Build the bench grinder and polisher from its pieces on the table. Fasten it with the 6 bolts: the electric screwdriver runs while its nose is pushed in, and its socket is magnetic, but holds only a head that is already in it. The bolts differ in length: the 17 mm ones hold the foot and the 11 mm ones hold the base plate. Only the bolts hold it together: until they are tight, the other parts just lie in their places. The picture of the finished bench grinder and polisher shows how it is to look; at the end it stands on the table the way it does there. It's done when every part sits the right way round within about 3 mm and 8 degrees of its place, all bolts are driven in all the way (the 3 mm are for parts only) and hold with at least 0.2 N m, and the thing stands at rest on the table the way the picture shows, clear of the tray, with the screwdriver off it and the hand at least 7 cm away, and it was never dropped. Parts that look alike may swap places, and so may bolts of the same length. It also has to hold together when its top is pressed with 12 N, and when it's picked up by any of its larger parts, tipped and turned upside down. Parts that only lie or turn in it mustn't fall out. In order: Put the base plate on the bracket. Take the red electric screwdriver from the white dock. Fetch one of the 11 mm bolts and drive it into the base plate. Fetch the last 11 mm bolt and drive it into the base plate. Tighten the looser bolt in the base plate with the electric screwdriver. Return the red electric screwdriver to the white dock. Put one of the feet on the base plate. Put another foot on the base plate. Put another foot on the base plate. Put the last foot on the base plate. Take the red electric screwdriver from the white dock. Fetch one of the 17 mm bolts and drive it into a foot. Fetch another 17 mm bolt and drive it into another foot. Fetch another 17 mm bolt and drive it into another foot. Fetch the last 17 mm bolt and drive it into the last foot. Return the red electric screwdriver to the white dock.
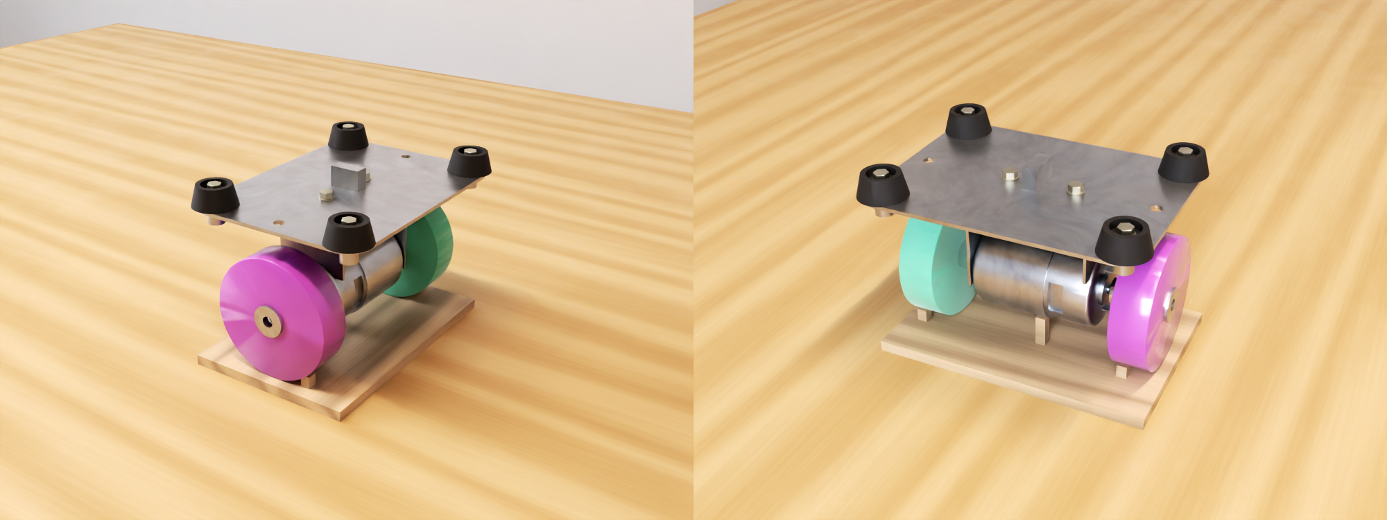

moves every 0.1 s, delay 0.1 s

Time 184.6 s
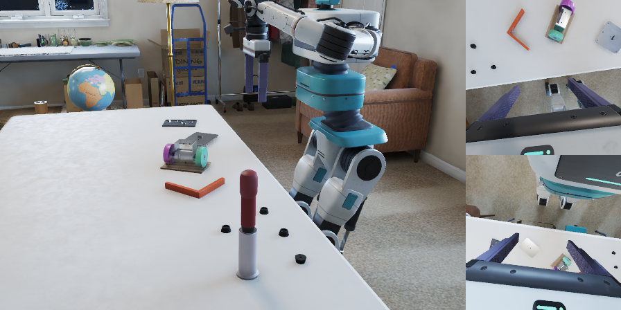C520 R526553678500600500524500403128e509504749 L518579597500600501478499597128e564531541

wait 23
R500500499 L501500499 B502500505
R500500496500498500500 L504500495500498500500 B509500520
R499500489500496500500 L510500489500496500500 B517501537
R498501484500495500500 L514501485500495500500 B521501546
R499501487500495500500 L512501487501495500500 B520501543
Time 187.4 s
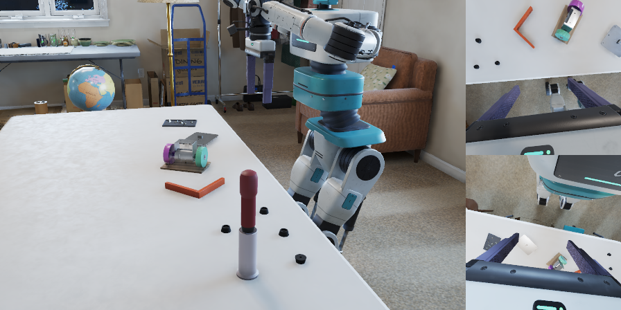C520 R522553670500600500532500405128e500504740 L521579590500600501469499595128e571531537

R501499497500498500500 L505500497500498500500 B513500530
R500499508500503500500 L493499507500503499500
R499500515500505500500 L485499513500506499500
R499500514499505500500 L486499513499505500500
R499500507 L491500507
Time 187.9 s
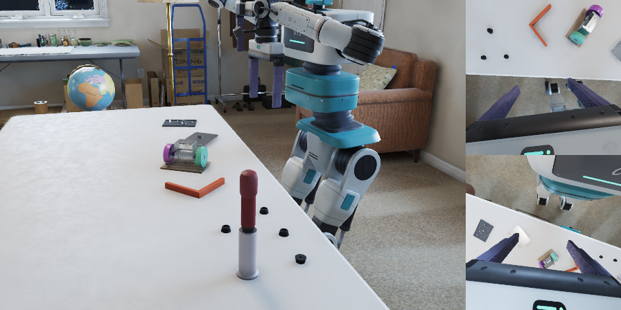C520 R516553661501600501541500409128e489504729 L523579581500600502461498592128e577531533

R500500502500501500500 L496501502500501500500
R501500501
R500500501 L500500500
hold
hold
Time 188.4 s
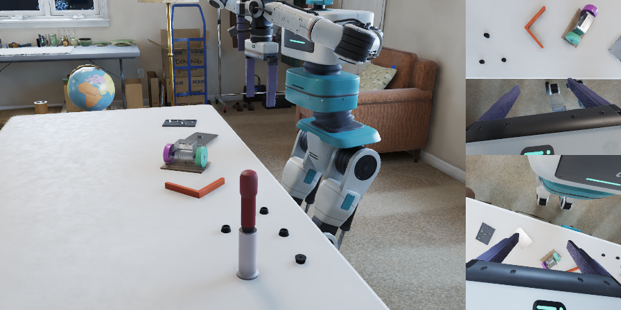C520 R516553664500600500538500408128e489505732 L520579583500600501464499593128e574531535

hold
hold
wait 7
R497504501500498500482
R490514504500495500500
R483525508500492500465
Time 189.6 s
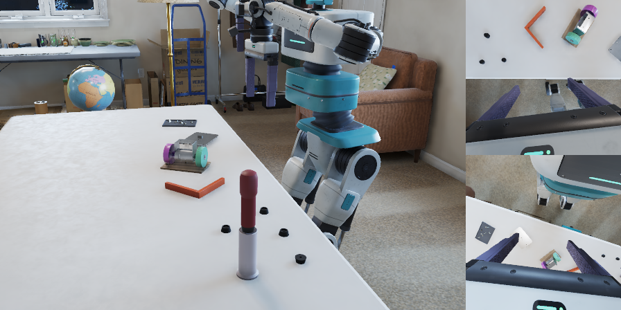C520 R516553664501600500539500408128e489505732 L520579583500600501463499593128e574531534

R477534511500489500500
R473539512500487500481
R472541511500487500500
R472542511500486501487
R472544512500486501500
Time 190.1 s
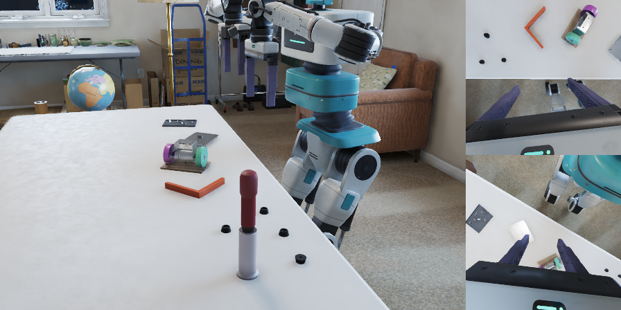C520 R503572669501600500558499418075e486521741 L520579583500600501463499593128e574531534

R472544512500486501494e504524520
R472543512500486501500
R471541512499486500494
R470540512499486500500
R470541512500486501494
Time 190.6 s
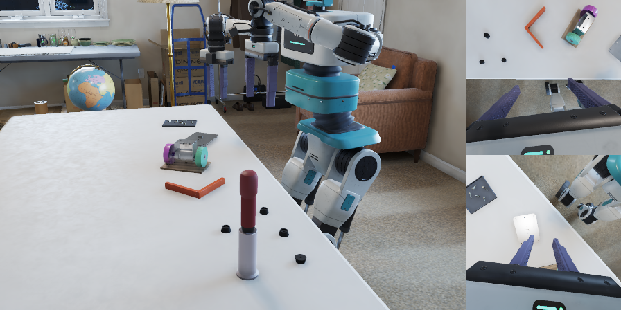C520 R486599677502600500579499439049e488535752 L520579583500600501463499593128e574532535

R471541511500486501500e504513507
R474540510500487501500
R477540509500489501500
R482536506499491501500
R489528503499494501500
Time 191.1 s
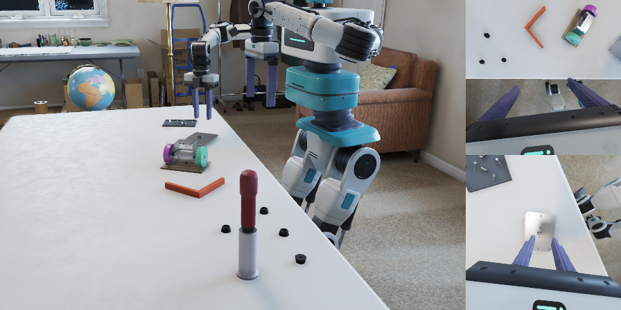C520 R471621683501600500592499460043e490543755 L520579583500600501463499593128e574530534

R496520502500498501503
R499511500
R500505500
R500502500
R500501500500500500495
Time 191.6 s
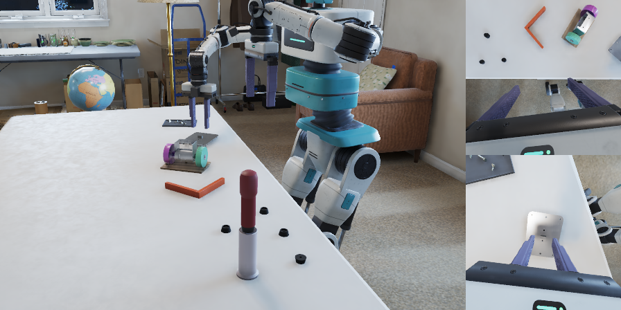C520 R470629684501600500593499463046e490547755 L520579583500600501463499593128e574530534

hold
hold
hold
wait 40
R499503499
R499507499
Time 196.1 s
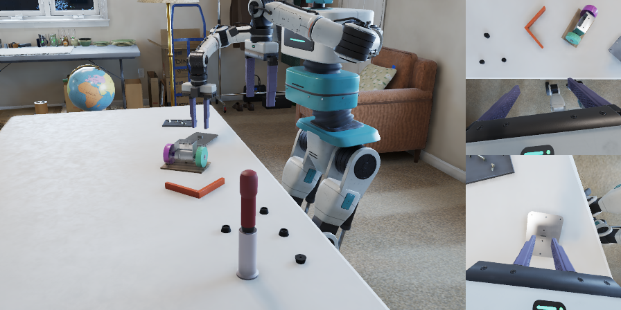C520 R470629684501600500593499463041e490547755 L520579583500600501463499593128e574530534

R499510499
R499512499
R500513499
R500512499
R500511500
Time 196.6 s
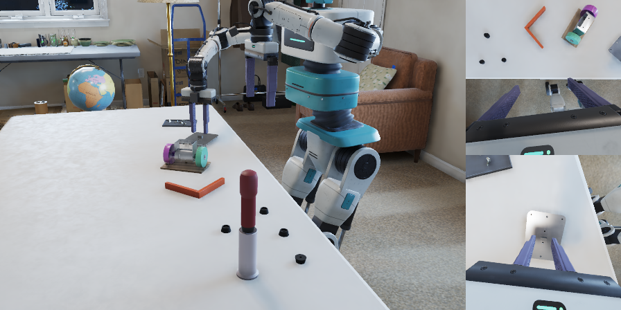C520 R469635684501600500593499463041e490550753 L520579583500600501463499593128e574530534

R500509500
R500506499
R500503499
hold
hold
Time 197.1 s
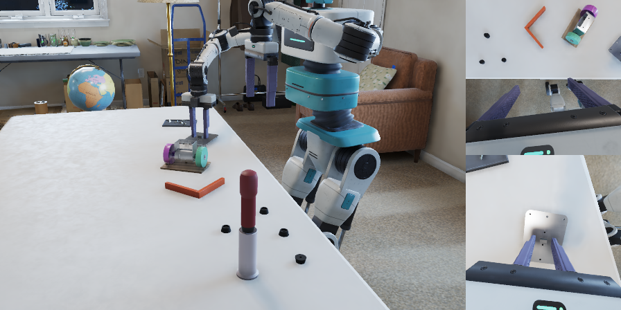C520 R469639683501600500593499463041e490552752 L520579583500600501463499593128e574530534

hold
hold
hold
hold
hold
hold
hold
hold
hold
hold
hold
hold
hold
hold
hold
hold
hold
R500500500500500500460
R500500500500500500460
R500500500500500500460
R500500500500500500469
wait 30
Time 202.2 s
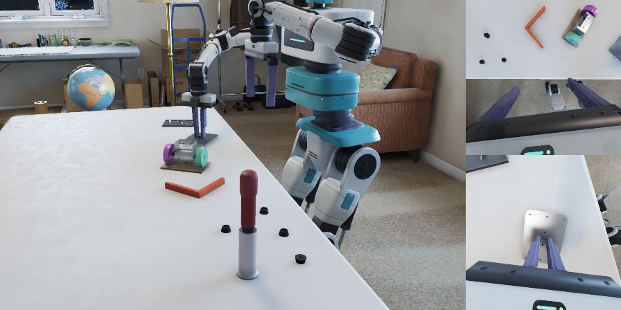C520 R469639683501600500593500463017e490552752 L520579583500600501463499593128e574530534

R500497500 L500501496499499500490
R500490499 L499503484498498501500
R500481498500499501500 L499505471497496503480
R500473496500496501500 L498507461496494504500
R501473492500491500500 L497508454495493505479
R501478484500483499500 L497510450494492505500
